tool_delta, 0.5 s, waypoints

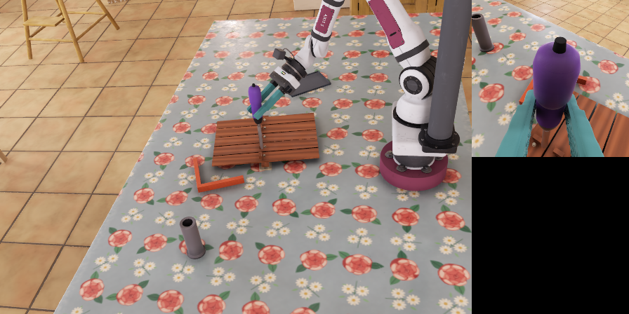R -61 794 1140, -76 50 -41, -45 4 89, 29. Camera 959, -9 64 77, 99 14 0

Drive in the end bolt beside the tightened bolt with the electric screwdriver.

R504490504498498496490
